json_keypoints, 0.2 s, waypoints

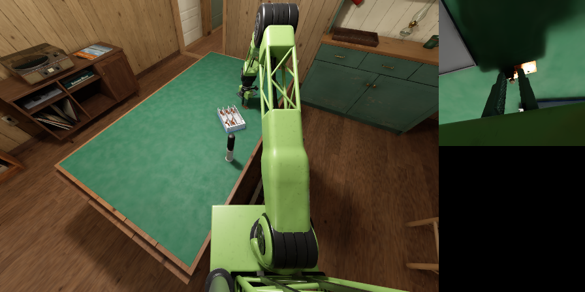R 968 5 9, -1 -1 -100, -87 -50 1, 22. Base. Head 0 54. Camera 13 195 783, 59 0 -81, 0 -100 0
{"arm": {"points": [968.8, 6.2, 129.4, 986.5, 15.9, 9.3, 949.7, -5.3, 9.6]}, "base": [0.0, 0.0, 0.000], "head": [-0.001, 0.944]}

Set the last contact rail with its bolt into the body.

{"arm": {"points": [968.8, 6.2, 129.4, 976.9, 10.4, 9.4, 959.2, 0.2, 9.5]}, "base": [-0.1, 0.0, 0.000]}
